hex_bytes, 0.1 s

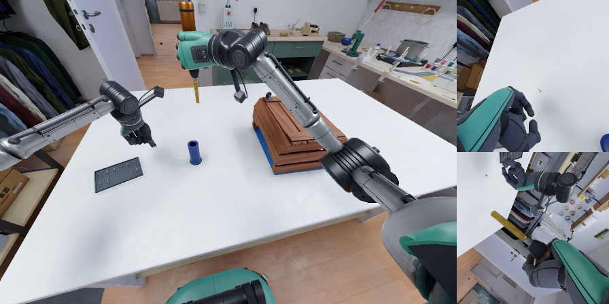R -99 139 510, -24 13 96, -95 15 -26, 0, tips 35 63 103, 20 37 68, 6 36 68, -9 32 64, -22 31 62. L -260 407 390, 27 95 -15, 69 -31 -65, 0, tips 17 -36 106, 18 -58 108, 6 -43 75, -10 -40 66, -21 -39 60. Base. Head -14 37. Camera 1243, 3 74 67, 100 -4 0

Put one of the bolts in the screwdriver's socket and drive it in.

800800800800800800FFF8008008008008008008008008008008008008008008007F974F7D89037D9767FFF800800800800800800800800800800800800800800800800800800800800
